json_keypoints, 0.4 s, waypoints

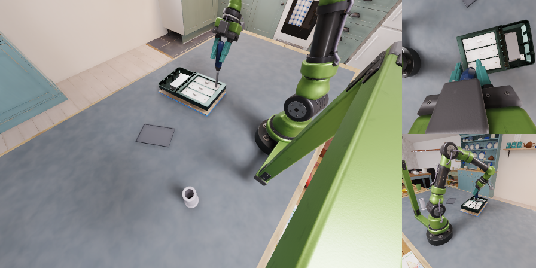R 368 -38 209, -4 50 -87, 100 10 1, 33. Camera 27 448 533, 36 -41 -84, -75 -67 0
{"arm": {"points": [372.7, -98.1, 313.3, 342.1, -41.0, 208.9, 394.4, -36.0, 209.6]}}

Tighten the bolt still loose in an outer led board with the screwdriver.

{"arm": {"points": [372.2, -97.6, 309.8, 357.7, -38.8, 205.7, 377.8, -36.8, 206.0]}}
